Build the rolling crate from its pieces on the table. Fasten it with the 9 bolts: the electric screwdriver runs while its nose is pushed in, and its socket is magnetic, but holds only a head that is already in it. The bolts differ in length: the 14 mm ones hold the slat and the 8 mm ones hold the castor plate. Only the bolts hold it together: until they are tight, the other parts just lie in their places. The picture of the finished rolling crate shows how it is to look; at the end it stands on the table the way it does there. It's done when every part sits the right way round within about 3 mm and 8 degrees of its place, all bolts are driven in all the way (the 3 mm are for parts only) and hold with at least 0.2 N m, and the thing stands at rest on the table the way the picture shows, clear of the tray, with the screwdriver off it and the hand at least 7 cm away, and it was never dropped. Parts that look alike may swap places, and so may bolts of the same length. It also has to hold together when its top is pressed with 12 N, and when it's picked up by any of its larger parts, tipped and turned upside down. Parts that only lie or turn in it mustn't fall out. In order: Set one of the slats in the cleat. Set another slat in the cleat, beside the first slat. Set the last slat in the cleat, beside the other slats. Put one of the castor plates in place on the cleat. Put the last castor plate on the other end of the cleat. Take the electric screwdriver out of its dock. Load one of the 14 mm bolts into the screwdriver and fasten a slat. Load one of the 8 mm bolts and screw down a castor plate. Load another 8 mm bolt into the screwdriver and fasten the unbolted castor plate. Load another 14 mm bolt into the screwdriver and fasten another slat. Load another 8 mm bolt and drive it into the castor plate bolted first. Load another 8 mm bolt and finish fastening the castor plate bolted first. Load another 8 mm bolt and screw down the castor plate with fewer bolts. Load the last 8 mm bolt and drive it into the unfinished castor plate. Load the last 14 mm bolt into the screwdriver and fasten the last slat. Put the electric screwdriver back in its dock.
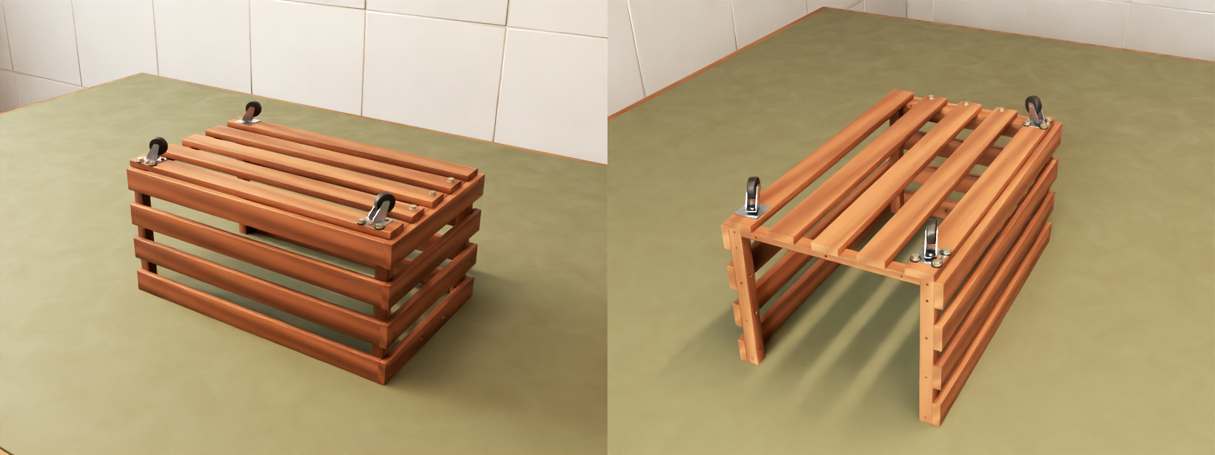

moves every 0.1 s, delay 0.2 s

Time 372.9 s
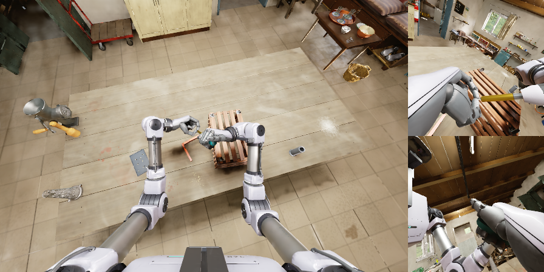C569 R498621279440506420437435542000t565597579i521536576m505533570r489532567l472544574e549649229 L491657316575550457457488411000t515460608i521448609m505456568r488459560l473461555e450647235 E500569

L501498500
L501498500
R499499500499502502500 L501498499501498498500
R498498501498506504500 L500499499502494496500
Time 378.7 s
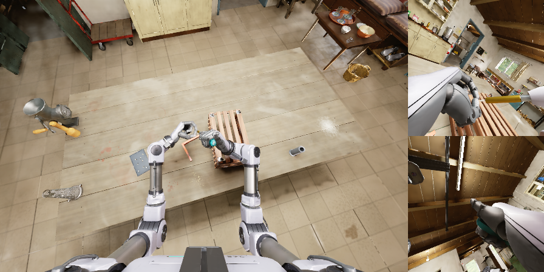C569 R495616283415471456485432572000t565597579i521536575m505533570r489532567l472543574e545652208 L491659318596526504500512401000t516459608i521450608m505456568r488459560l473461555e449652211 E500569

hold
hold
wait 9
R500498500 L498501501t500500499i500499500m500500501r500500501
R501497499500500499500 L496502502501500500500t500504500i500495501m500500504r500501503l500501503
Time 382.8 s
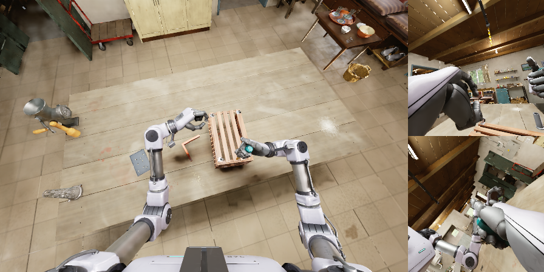C569 R533627274431480430430491571000t565597579i521536575m505532570r489532567l472544574e596641210 L502637319585551508461573443001t516465608i522441610m505456574r489460566l473462559e453650225 E500569

hold
hold
hold
hold
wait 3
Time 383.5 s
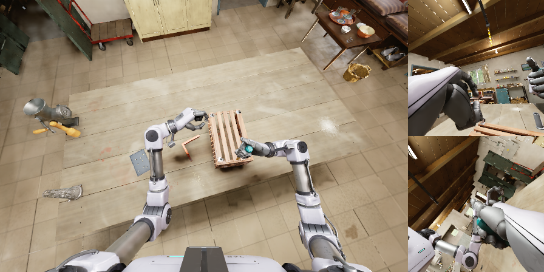C569 R533627274431480430430492571000t565597579i521536575m505532570r489532567l472544574e596641210 L502637319585551508461573443001t516465608i522441610m505456574r489460566l473462559e453650225 E500569

hold
hold
hold
hold
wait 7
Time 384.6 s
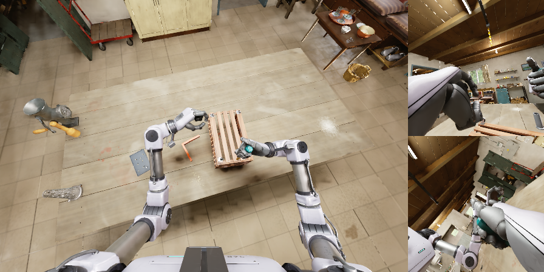C569 R533627274431480430430492571000t565597579i521536575m505532570r489532567l472544574e596641210 L502637319585551508462573443001t516465608i522441610m505456574r489460566l473462559e453650225 E500569

hold
R500500500
R499501501
R499502500
hold
R500501500
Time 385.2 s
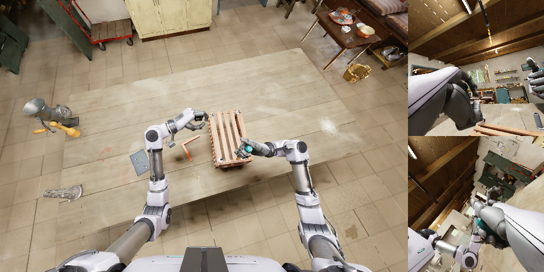C569 R533628274431480430430492571000t565597579i521536575m505532570r489532567l472544574e596641210 L502637319585551508461573443001t516465608i522441610m505456574r489460566l473462559e453650225 E500569

R500501500
hold
R500501499
R500501500
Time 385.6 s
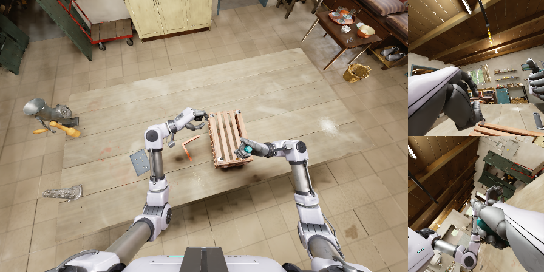C569 R533628274431480430430492571000t565597579i521536575m505532570r489532567l472544574e595642210 L502637319585551508461573443001t516465608i522441610m505456574r489460566l473462559e453650225 E500569

R500501500
R500499500m500502493
hold
hold
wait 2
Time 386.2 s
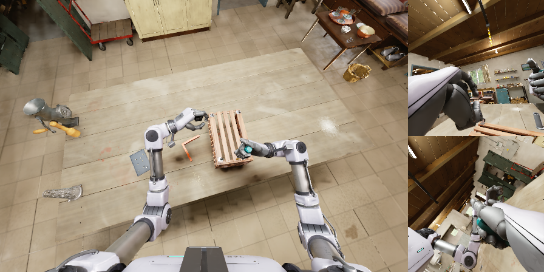C569 R533628274431480430430492571000t565596579i521536575m505532569r489532567l472543574e596642209 L502637319585551508461573443001t516465608i522441610m505456574r489460566l473462559e453650225 E500569

Rr500502495
hold
R500500500
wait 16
R500499500
R500498501
R499498501
R499499501
hold
R500500501
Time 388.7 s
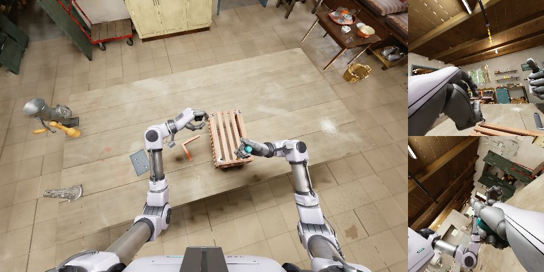C569 R533628274431480430430492571000t565597579i521536575m505532569r489532567l472543574e595642210 L502637319585551508462573443001t516465608i522441610m505456574r489460566l473462559e453650225 E500569

R500501500
R500501500
R500501500
R500501501
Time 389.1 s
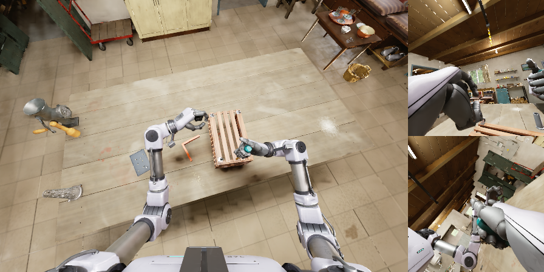C569 R533628274431480430430492571000t565597579i521536575m505532569r489532567l472543574e595642210 L502637319585551508462573443001t516465608i522441610m505456574r489460566l473462559e453650225 E500569

R500502500
R500503500
R500503500
R499503501
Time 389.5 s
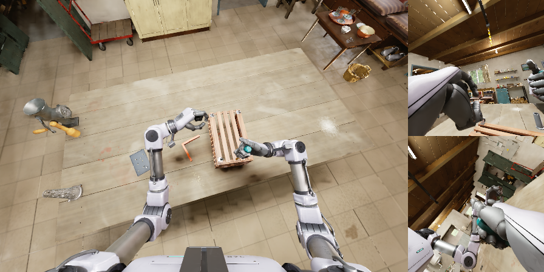C569 R533629274431480430430492571000t565597579i521536575m505532569r489532567l472543574e595642210 L502637319585551508462573443001t516465608i522441610m505456574r489460566l473462559e453650225 E500569

R500503501
hold
R500499500
hold
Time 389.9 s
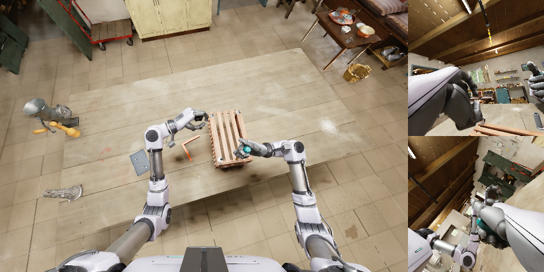C569 R532631274431480430430492571000t565597579i521536575m505532569r489532567l472543574e594643210 L502637319585551508461573443001t516465608i522441610m505456574r489460566l473462559e453650225 E500569

hold
hold
hold
hold
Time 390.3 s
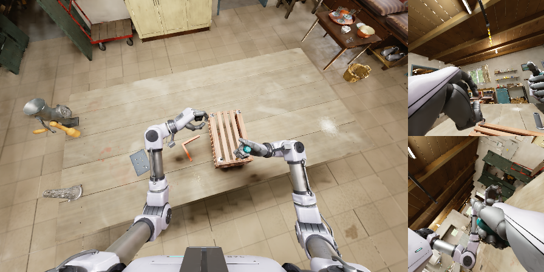C569 R532630274431480430430492571000t565597579i521536575m505532569r489532567l472543574e594643210 L502637319585551508461573443001t516465608i522441610m505456574r489460566l473462559e453650225 E500569

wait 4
R499500501
hold
R499500500
hold
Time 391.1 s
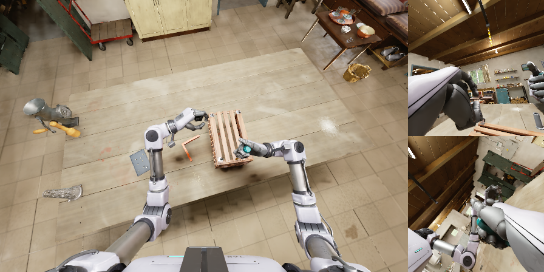C569 R532631275431480430430492571000t565597579i521536575m505532569r489532567l472543574e594643210 L502637319585551508462573443001t516465608i522441610m505456574r489460566l473462559e453650225 E500569

R500500499
R501500499
R502500500
hold
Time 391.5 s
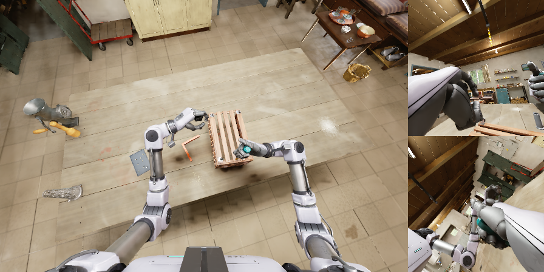C569 R532631274431480430430492571000t565597579i521536575m505532569r489532567l472543574e594643210 L502637319585551508462573443001t516465608i522441610m505456574r489460566l473462559e453650225 E500569

R500500502
hold
R499500500
hold
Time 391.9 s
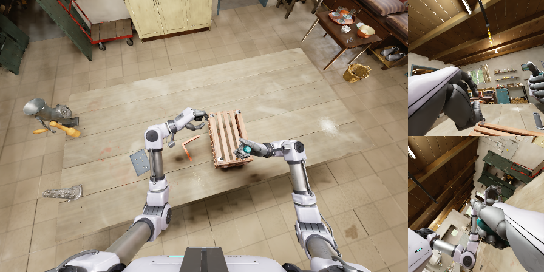C569 R533631275431480430430492571000t565597579i521536575m505532569r489532567l472543574e594643210 L502637319585551508462573443001t516465608i522441610m505456574r489460566l473462559e453650225 E500569

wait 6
R500501500
R501504500
R501508500
R501509500
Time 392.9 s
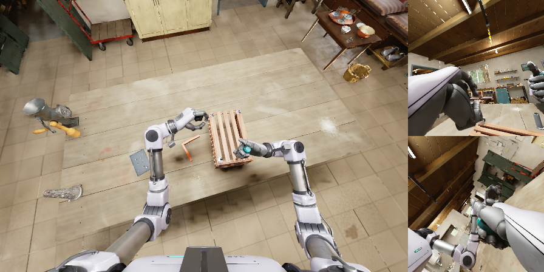C569 R532631274431480430430492571000t565597579i521536575m505532569r489532567l472543574e594643210 L502637319585551508462573443001t516465608i522441610m505456574r489460566l473462559e453650225 E500569

R500508500
hold
hold
hold
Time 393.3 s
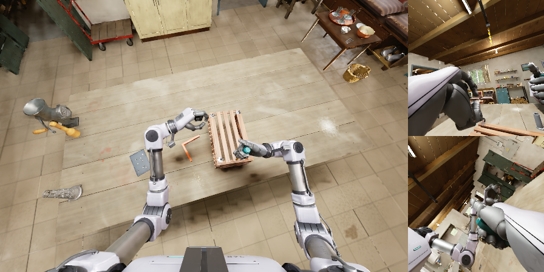C569 R532632274431481430430492571000t565596579i521536575m505532569r489532567l472543574e593643210 L502638320585551508462573443001t516465608i522441610m505456574r489460566l473462559e453650225 E500569

hold
hold
hold
hold
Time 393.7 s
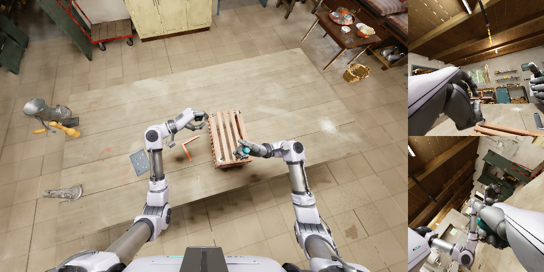C569 R532632274431482430430492571000t565596579i521536575m505532569r489532567l472544574e593643209 L502638319585551508462573443001t516465608i522441610m505456574r489460566l473462559e453650225 E500569

hold
hold
hold
hold
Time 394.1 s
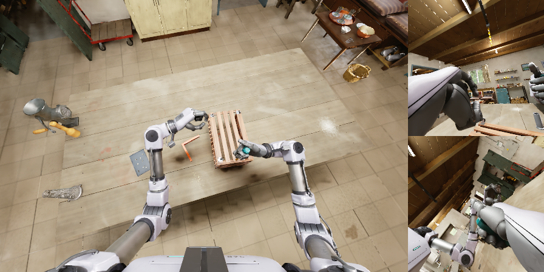C569 R532632274431482430430492571000t565596579i521536575m505532569r489532567l472544574e593643209 L502638319585551508462573443001t516465608i522441610m505456574r489460566l473462559e453650225 E500569

hold
hold
hold
hold
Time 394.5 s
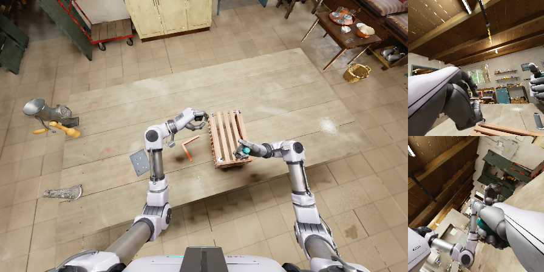C569 R532632274431482430430492571000t565596579i521536575m505532569r489532567l472544574e593643209 L502637319585551508462573443001t516465608i522441610m505456574r489460566l473462559e453650225 E500569

hold
hold
hold
hold
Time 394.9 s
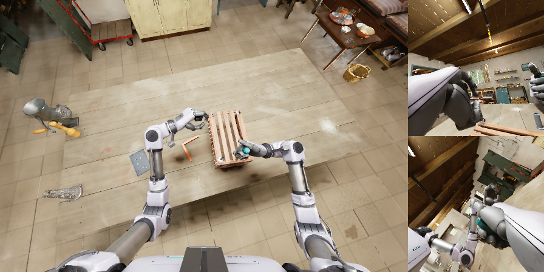C569 R532632274431481430430492571000t565596579i521536575m505532569r489532567l472544574e593643209 L502637319585551508462573443001t516465608i522441610m505456574r489460566l473462559e453650225 E500569

hold
hold
hold
hold
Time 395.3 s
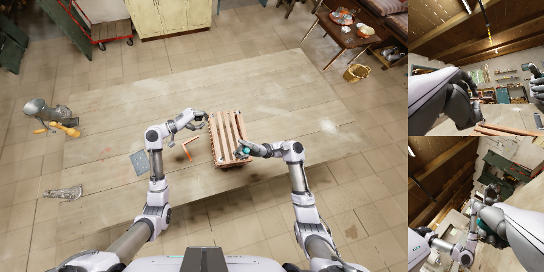C569 R532632274431481430430492571000t565596579i521536575m505532569r489532567l472544574e593643209 L502637319585551508462573443001t516465608i522441610m505456574r489460566l473462559e453650225 E500569

hold
hold
hold
hold
